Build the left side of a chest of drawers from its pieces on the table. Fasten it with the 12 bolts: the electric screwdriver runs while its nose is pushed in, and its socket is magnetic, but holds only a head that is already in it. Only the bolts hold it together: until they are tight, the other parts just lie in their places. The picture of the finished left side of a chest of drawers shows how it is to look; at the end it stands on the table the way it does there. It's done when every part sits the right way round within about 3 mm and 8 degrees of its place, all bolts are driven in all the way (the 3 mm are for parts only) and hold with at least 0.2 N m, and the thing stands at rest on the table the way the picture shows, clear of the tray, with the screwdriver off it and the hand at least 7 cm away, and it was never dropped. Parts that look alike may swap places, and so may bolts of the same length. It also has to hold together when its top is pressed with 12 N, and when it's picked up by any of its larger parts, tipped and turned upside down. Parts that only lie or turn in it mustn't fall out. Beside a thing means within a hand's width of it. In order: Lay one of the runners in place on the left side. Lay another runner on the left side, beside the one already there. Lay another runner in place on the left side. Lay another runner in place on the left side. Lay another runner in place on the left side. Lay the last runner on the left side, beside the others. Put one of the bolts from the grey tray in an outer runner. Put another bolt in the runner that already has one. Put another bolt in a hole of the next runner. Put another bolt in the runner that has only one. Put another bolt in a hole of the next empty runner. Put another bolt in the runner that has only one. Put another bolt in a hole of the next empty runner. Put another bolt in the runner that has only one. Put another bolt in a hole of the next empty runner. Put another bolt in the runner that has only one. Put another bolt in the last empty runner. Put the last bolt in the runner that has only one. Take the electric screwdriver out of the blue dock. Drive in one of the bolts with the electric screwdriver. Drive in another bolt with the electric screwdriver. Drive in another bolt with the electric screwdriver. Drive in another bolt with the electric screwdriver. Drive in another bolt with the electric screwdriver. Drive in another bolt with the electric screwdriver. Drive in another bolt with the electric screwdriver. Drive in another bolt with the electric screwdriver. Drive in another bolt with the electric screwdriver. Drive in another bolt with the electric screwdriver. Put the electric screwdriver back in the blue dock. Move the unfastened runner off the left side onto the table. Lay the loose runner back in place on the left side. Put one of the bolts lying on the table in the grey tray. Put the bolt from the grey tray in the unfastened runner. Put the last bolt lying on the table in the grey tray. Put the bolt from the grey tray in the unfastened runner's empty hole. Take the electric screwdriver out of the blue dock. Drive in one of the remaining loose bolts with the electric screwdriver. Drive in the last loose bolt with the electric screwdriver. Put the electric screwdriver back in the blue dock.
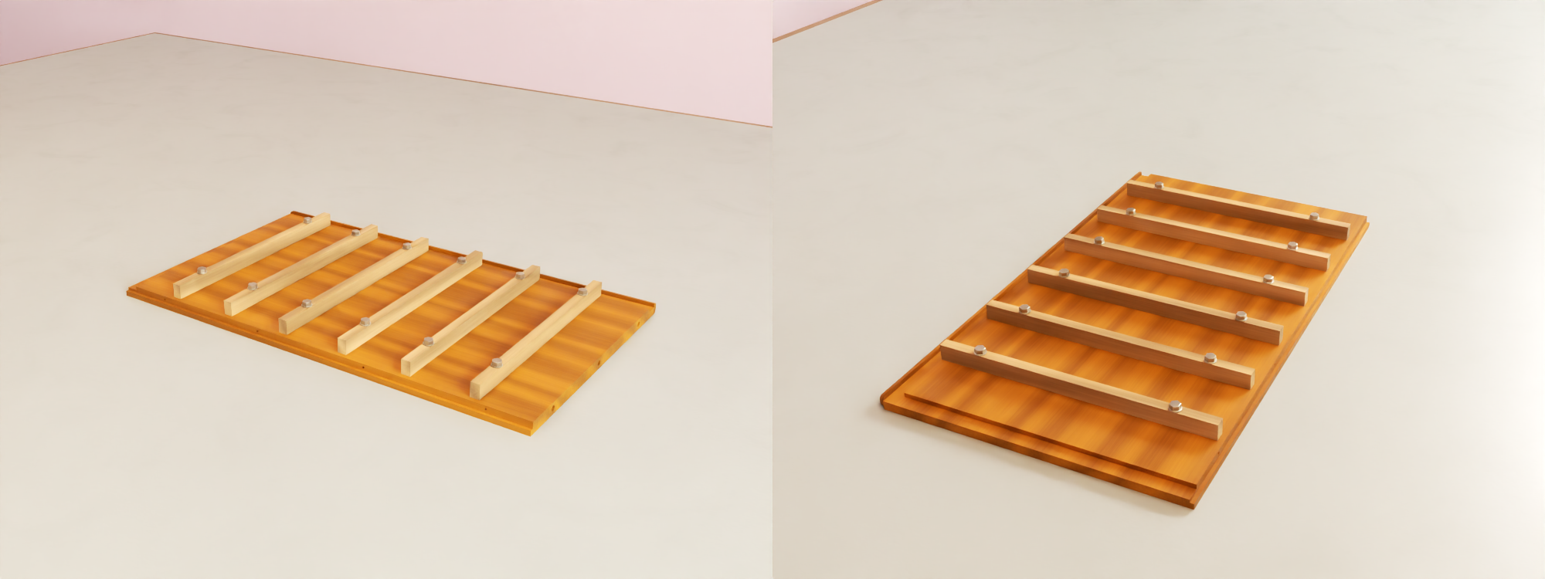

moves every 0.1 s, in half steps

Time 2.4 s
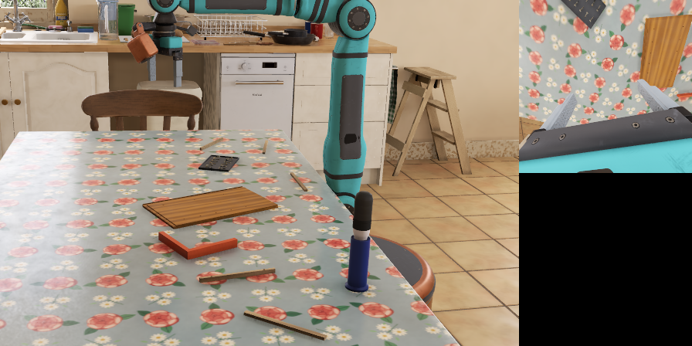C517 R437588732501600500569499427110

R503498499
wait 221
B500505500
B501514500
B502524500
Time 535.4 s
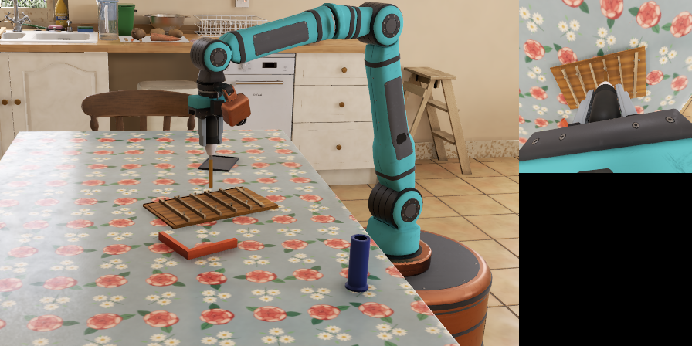C517 R472620692501600500582499557036

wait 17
R501498503
R496500507
R494502510
R492504512
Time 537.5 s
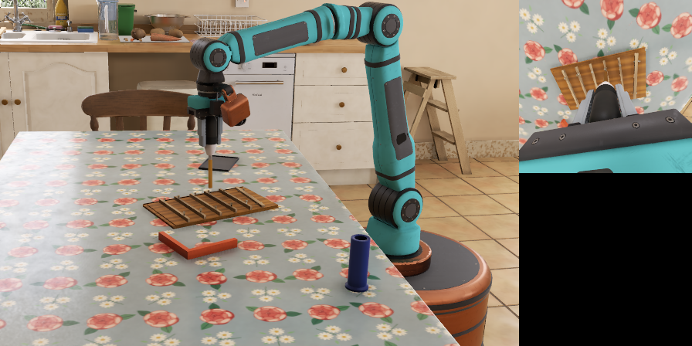C517 R472620692501600500582499557036

R494504510
R495504508
R497502505
hold
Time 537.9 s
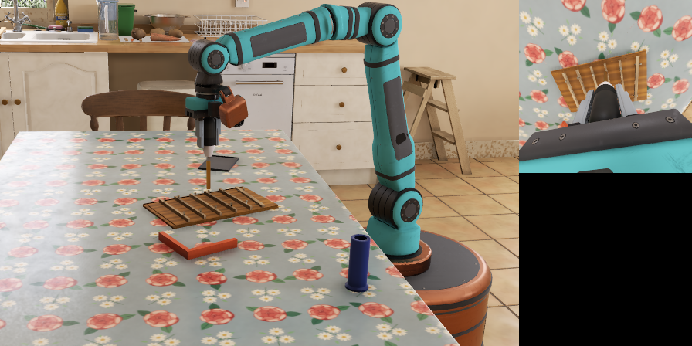C517 R471621694501600500582499557036

hold
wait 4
R502500501
R502504501
R502506501
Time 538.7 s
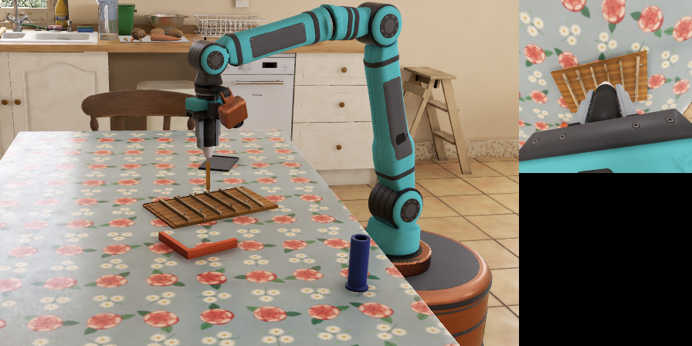C517 R470622694501600500582499557036

hold
hold
hold
hold
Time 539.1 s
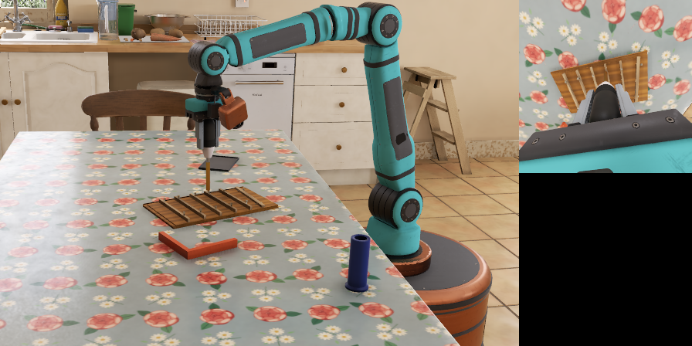C517 R470622694501600500582499557036

hold
hold
R503502502
hold
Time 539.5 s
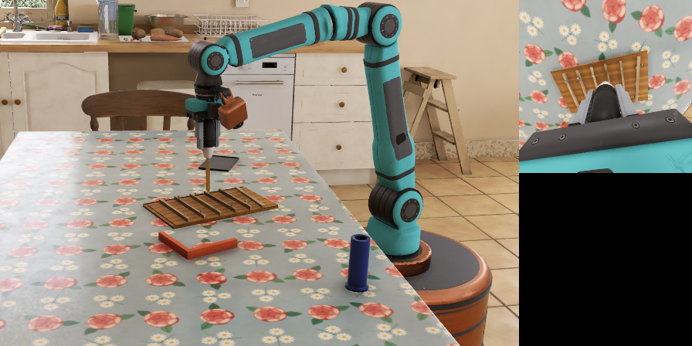C517 R470623694501600500582499557036

R506502502
hold
R506502502
R506502502
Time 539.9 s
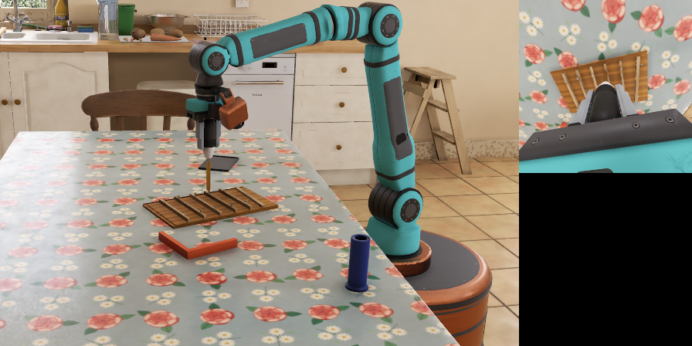C517 R471623694501600500582500557036

R503504502
R503508502
R502508501
hold
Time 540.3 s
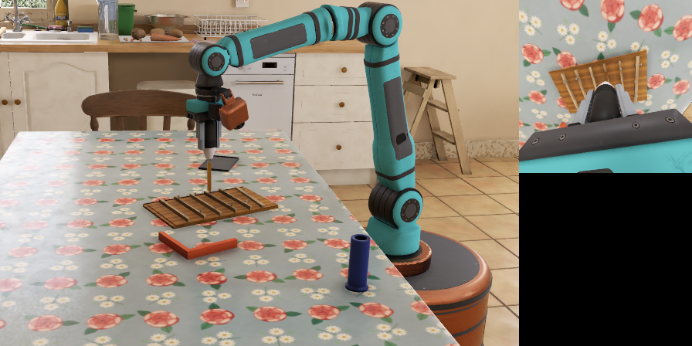C517 R471623694501600500582499557036

hold
hold
hold
hold
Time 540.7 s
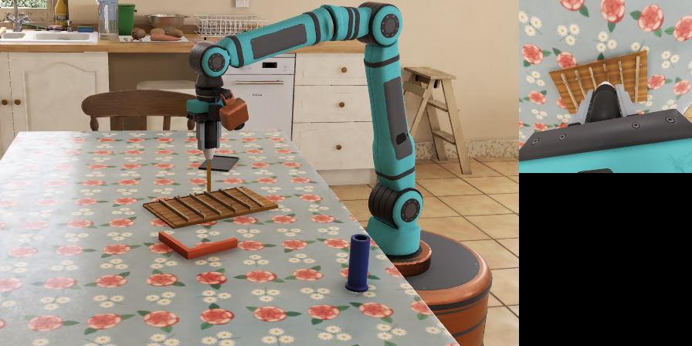C517 R471623694501600500582499557036

hold
hold
R502504501
R503506502
hold
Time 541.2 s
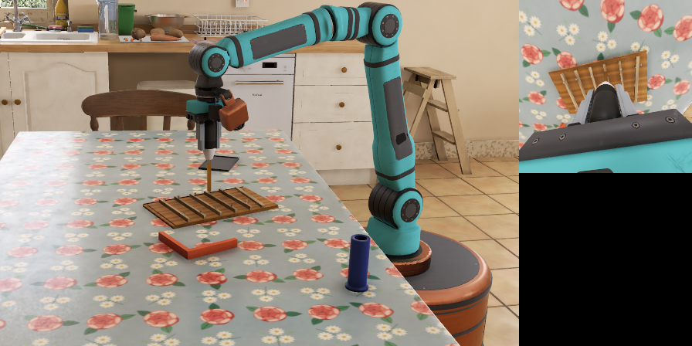C517 R471624694501600500582499557036

R503508502
hold
hold
R502506501
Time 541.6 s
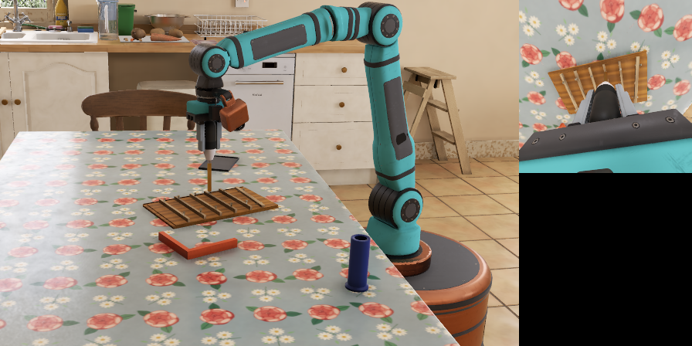C517 R471624694501600500582499557036

hold
hold
R502506501
hold
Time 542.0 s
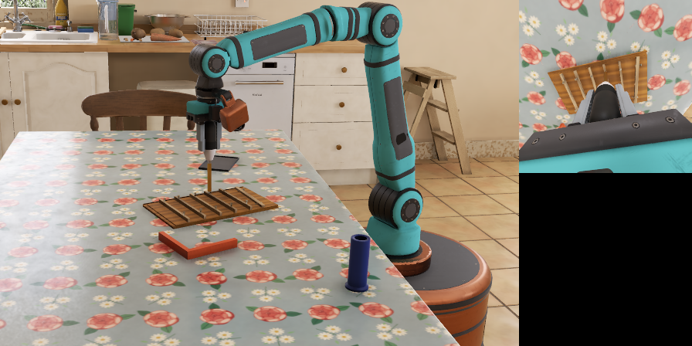C517 R471624694501600500582499557036

hold
hold
hold
R502506501
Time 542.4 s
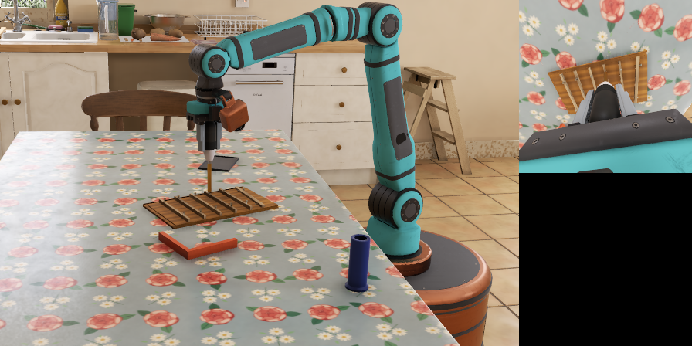C517 R471624694501600500582499557036

hold
hold
hold
hold
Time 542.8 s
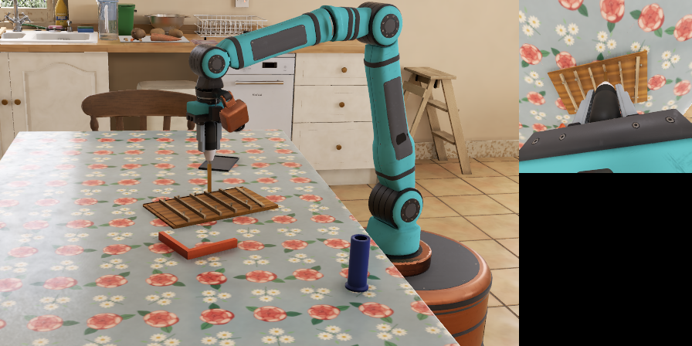C517 R471624694501600500582499557036

hold
R502506501
hold
hold
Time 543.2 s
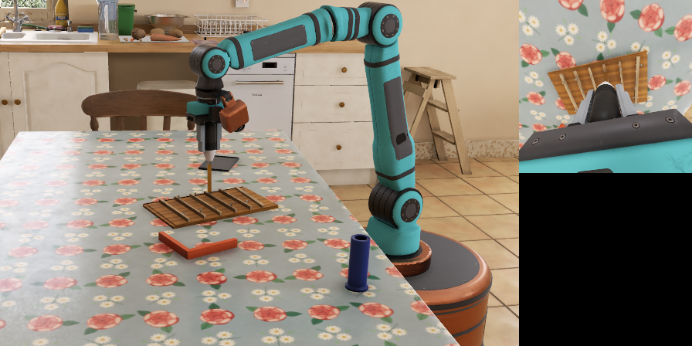C517 R471625694501600500582499557036

R502506501
hold
R502506501
hold
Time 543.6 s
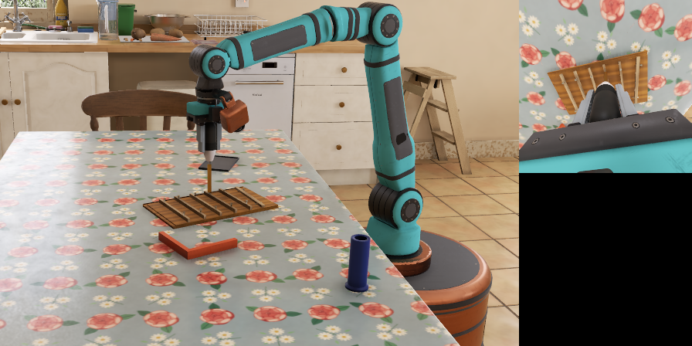C517 R471625694501600500582499557036

hold
hold
R502506501
hold
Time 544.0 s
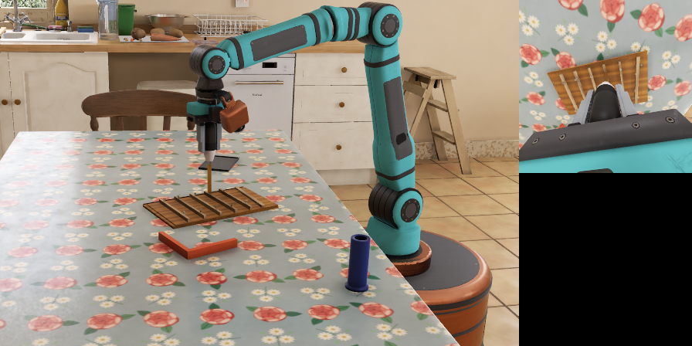C517 R471625694501600500582499557036

hold
hold
hold
R502506501
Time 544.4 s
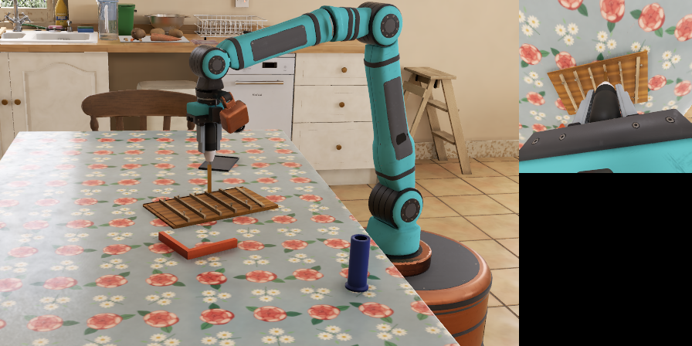C517 R471625694501600500582499557036

hold
hold
hold
hold
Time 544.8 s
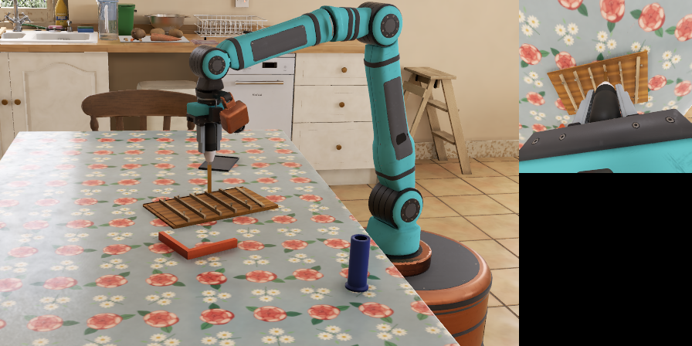C517 R471625694501600500582499557036

hold
hold
hold
R500506500
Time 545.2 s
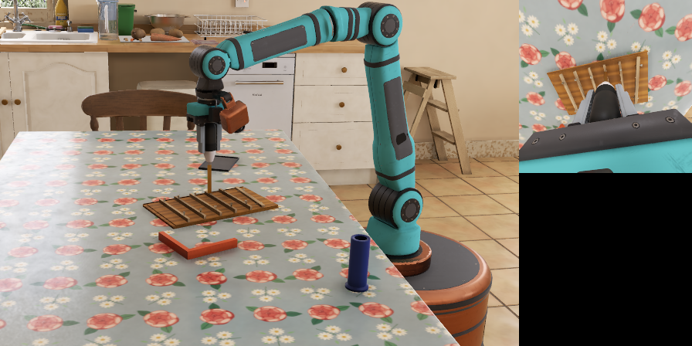C517 R471625694501600500582499557036

hold
hold
R502506501
hold
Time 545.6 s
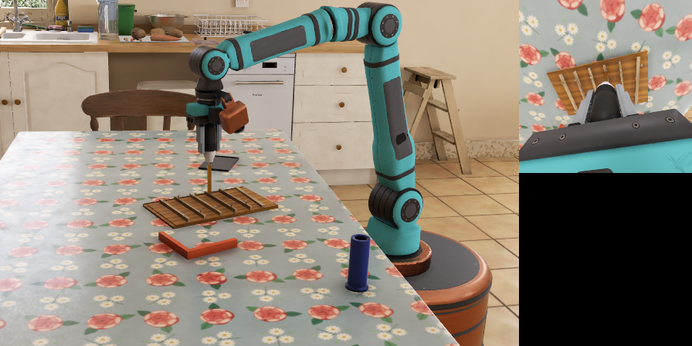C517 R471625694501600500582499557036

hold
R502506501
hold
R503506499
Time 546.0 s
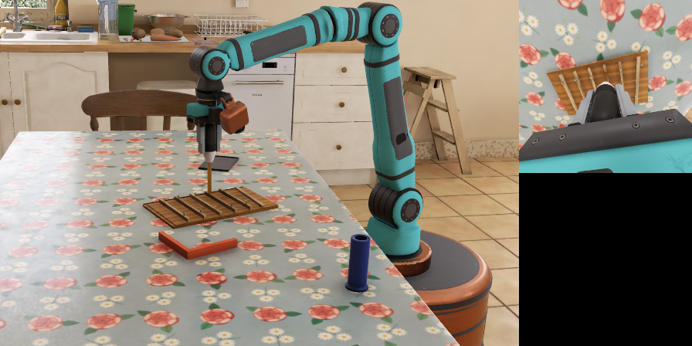C517 R471626694501600500582499557036

hold
R503506499
hold
hold
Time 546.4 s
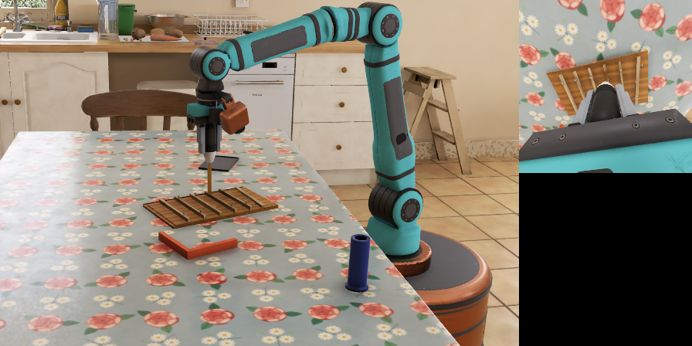C517 R471626694501600500582499557036

hold
hold
hold
hold
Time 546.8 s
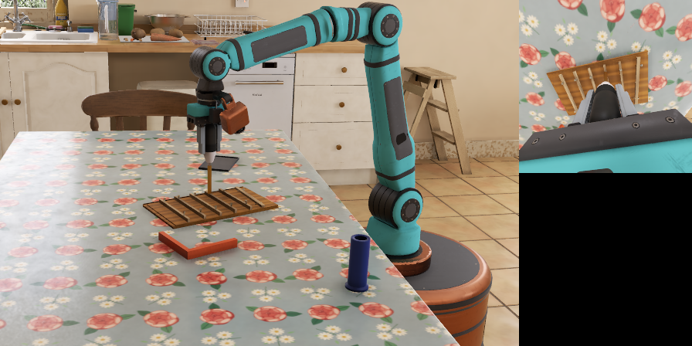C517 R471626694501600500582499557036

hold
hold
hold
R504500498
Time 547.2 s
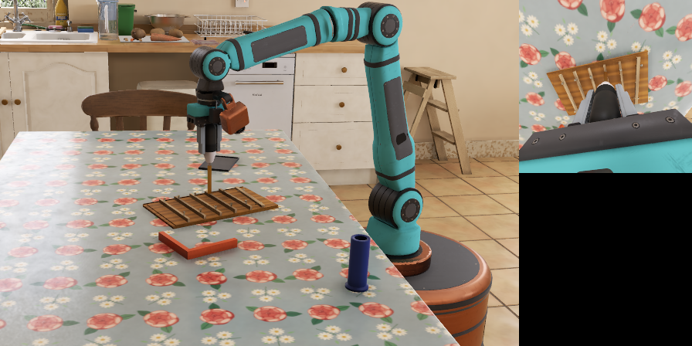C517 R471626694501600500582499557036

R505496496
R508494491502500504500
R511496486504500505500
R516498479509500508500
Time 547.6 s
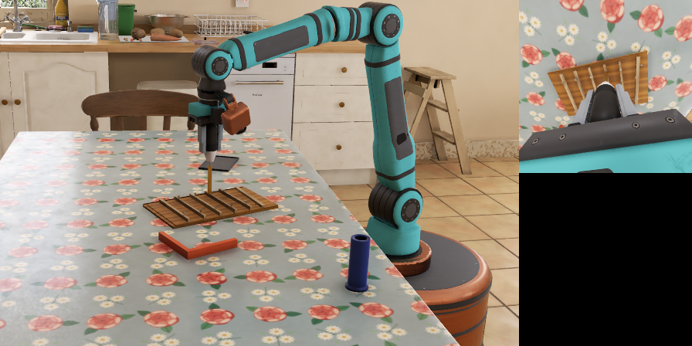C517 R472625693498600504582499557036

R520500477512500510500
R521502475514500511500
R522504474516500513500
R522504474516500513500
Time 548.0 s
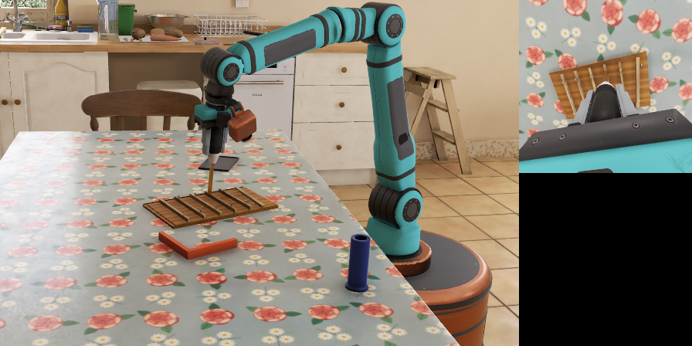C517 R474625690490598515583499556036

R522504474518500512500
R521506475518500512500
R521508475518500512500
R518508476517500514500
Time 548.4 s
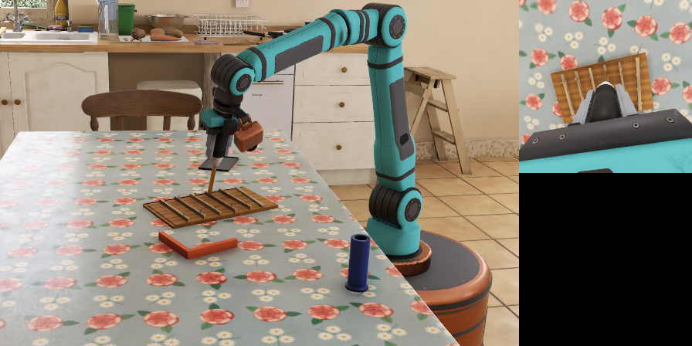C517 R477626686482595527583499556036

R516508479516500513500
R514506483513500509500
R510502488510500506500
R507500493507500504500
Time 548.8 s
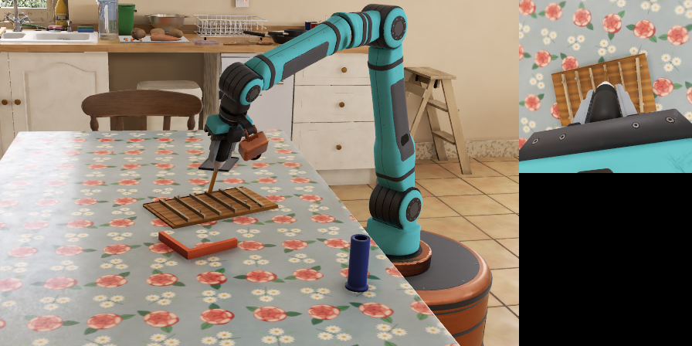C517 R479627683477590536583499556036

R505494496505500503500
R506488499
R503480499500500500500
R490470508487500491500
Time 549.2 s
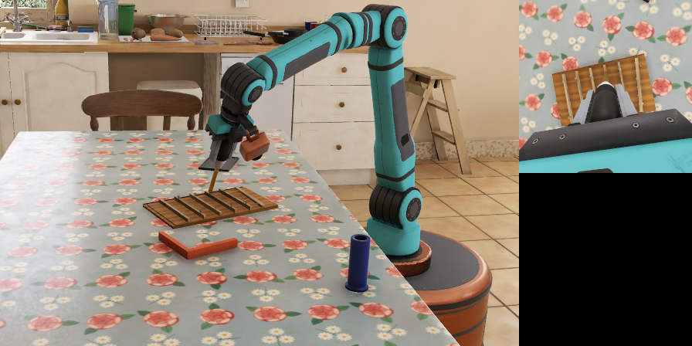C517 R479626683476590537583499556036

R474464514473500483500
R456464517465500477500
R445468512461500475500
R440476504466500476500
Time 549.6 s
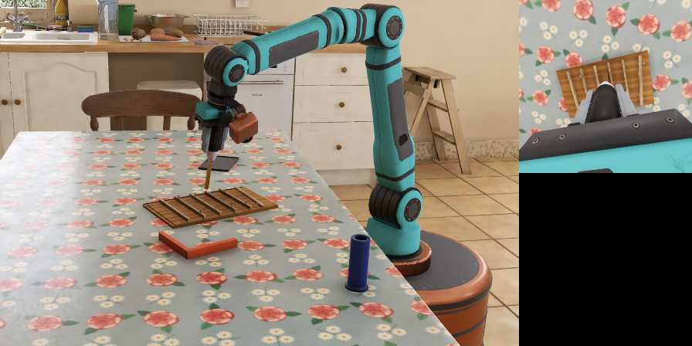C517 R473621685487597520583499556036

R442482501467500477500
R451488502469500478500
R462492507471500482500
R477494506480500487500
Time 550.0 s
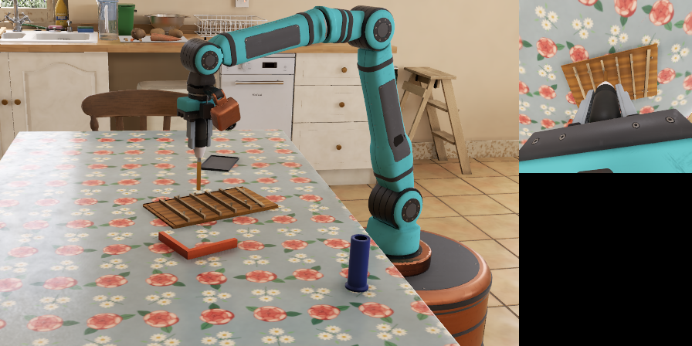C517 R465620685499600503583499556036

R488494504
hold
hold
R502496501
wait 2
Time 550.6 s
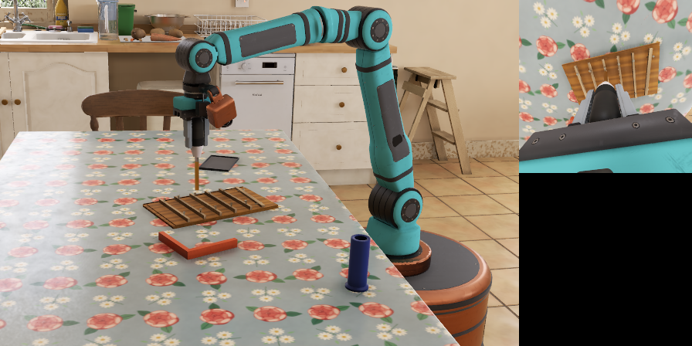C517 R463620686501600500583499556036

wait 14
R502496501
R500498504
R497502508
R495504511
R495506511
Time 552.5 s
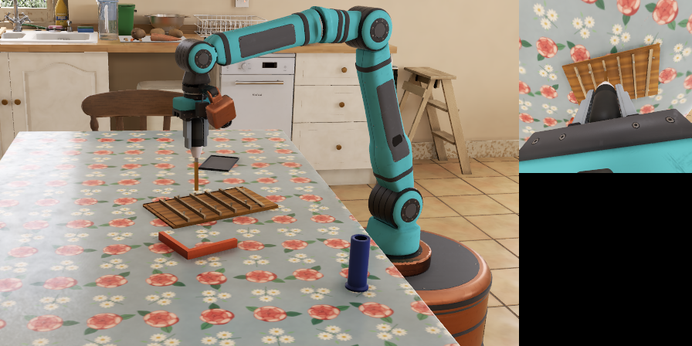C517 R463620686501600500583499556036

R496506509
R498504506
hold
hold
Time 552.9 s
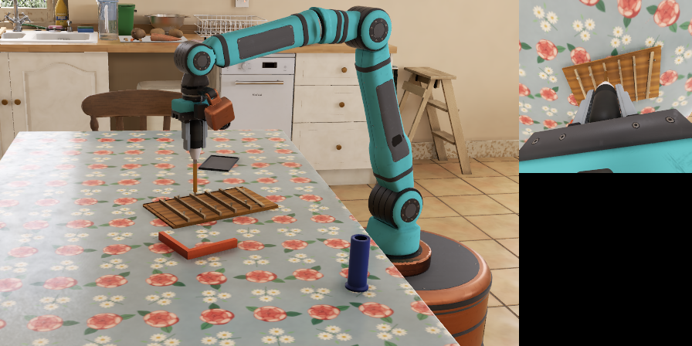C517 R462622688501600500583499556036

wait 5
R500496500
hold
hold
hold
R502494501
hold
hold
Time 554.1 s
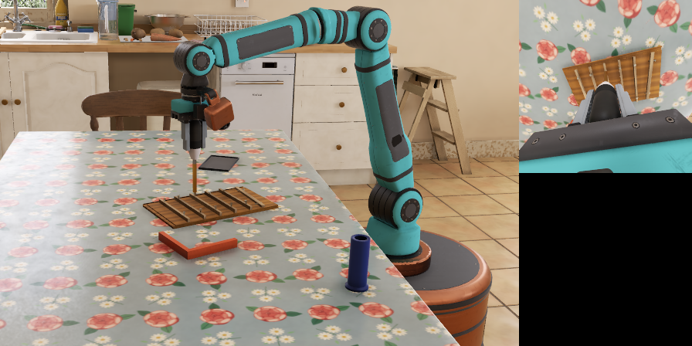C517 R462622688501600500583499556036

hold
R502500501
R502510501
R502512501
hold
